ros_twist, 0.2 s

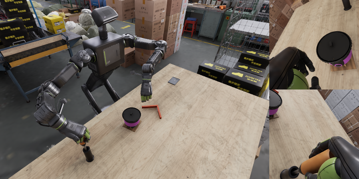R 470 -547 221, -3 0 -100, 82 58 -2, 28, tips 14 23 124, 23 67 125, 6 67 125, -10 43 56, -21 41 51. L 487 -81 164, -2 -3 -100, -60 80 -1, 4, tips 17 -33 106, 18 -60 108, 6 -44 74, -10 -40 65, -21 -39 59. Base. Camera 950 -672 884, -52 57 -64, 74 67 -1

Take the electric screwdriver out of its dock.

right_twist: {linear: {x: 0.002, y: -0.003, z: 0.167}, angular: {x: 0.00, y: 0.00, z: 0.30}}
right_gripper: {position: 0.014}
right_thumb: {thumb_x: 0.000, thumb_y: 0.000, thumb_z: 0.000}
right_index: {index_x: 0.000, index_y: 0.000, index_z: 0.000}
right_middle: {middle_x: 0.000, middle_y: 0.000, middle_z: 0.000}
right_ring: {ring_x: 0.000, ring_y: 0.000, ring_z: 0.000}
right_little: {little_x: 0.000, little_y: 0.000, little_z: 0.000}
left_twist: {linear: {x: -0.017, y: 0.164, z: -0.030}, angular: {x: -0.05, y: 0.04, z: 0.70}}
left_gripper: {position: 0.000}
left_thumb: {thumb_x: 0.005, thumb_y: -0.043, thumb_z: -0.016}
left_index: {index_x: 0.010, index_y: 0.037, index_z: -0.016}
left_middle: {middle_x: 0.000, middle_y: 0.000, middle_z: -0.016}
left_ring: {ring_x: 0.000, ring_y: 0.000, ring_z: -0.015}
left_little: {little_x: 0.000, little_y: 0.000, little_z: -0.015}
cmd_vel: {linear: {x: 0.000, y: 0.000}, angular: {z: 0.00}}
